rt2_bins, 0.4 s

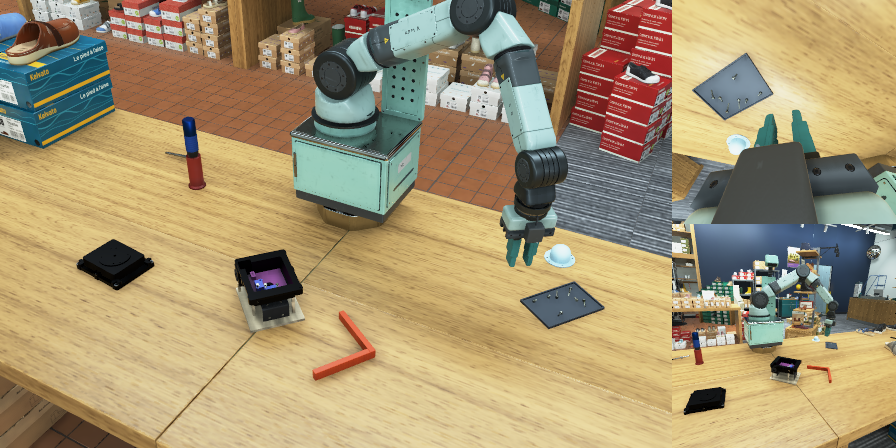R 169 465 126, -6 -5 -100, 57 -82 0, 24. Camera 1320 670 973, -72 -40 -57, -48 88 0

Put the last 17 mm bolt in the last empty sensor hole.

0 87 180 118 113 149 128 190
